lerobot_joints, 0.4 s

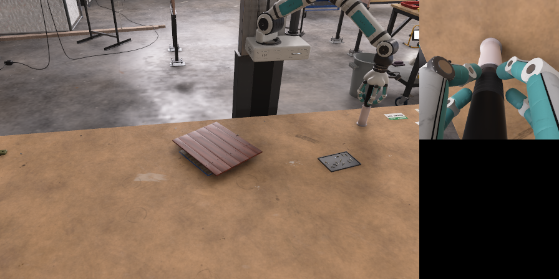R joints -35 46 79 -1 58 96, 571 358 140, -4 -3 -100, 49 -87 1, 42, tips 0 -28 147, 27 -9 147, 17 24 147, -17 24 147, -28 -9 147. Torso joints 672. Base. Camera 1864 -585 864, -82 11 -56, 14 99 0
{"j1.pos": -35.1, "j2.pos": 46.3, "j3.pos": 78.9, "j4.pos": -0.8, "j5.pos": 57.7, "j6.pos": 95.7, "grip.pos": 26, "thumb_x.pos": 0.0, "thumb_y.pos": -28.0, "thumb_z.pos": 146.9, "index_x.pos": 26.6, "index_y.pos": -8.9, "index_z.pos": 147.2, "middle_x.pos": 17.1, "middle_y.pos": 23.7, "middle_z.pos": 146.9, "ring_x.pos": -17.3, "ring_y.pos": 24.0, "ring_z.pos": 146.8, "little_x.pos": -27.6, "little_y.pos": -9.1, "little_z.pos": 146.9, "t1.pos": 672.3, "forward.pos": 0.0, "left.pos": 0.0, "turn_left.pos": 0.0}

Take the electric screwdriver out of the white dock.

{"j1.pos": -35.1, "j2.pos": 46.4, "j3.pos": 79.0, "j4.pos": -0.8, "j5.pos": 57.6, "j6.pos": 95.7, "grip.pos": 9, "thumb_x.pos": 0.0, "thumb_y.pos": -18.5, "thumb_z.pos": 144.9, "index_x.pos": 15.5, "index_y.pos": -5.2, "index_z.pos": 144.3, "middle_x.pos": 10.4, "middle_y.pos": 14.7, "middle_z.pos": 144.5, "ring_x.pos": -10.5, "ring_y.pos": 14.6, "ring_z.pos": 144.3, "little_x.pos": -17.4, "little_y.pos": -6.0, "little_z.pos": 144.6, "t1.pos": 672.2, "forward.pos": -0.1, "left.pos": -0.1, "turn_left.pos": 0.0}
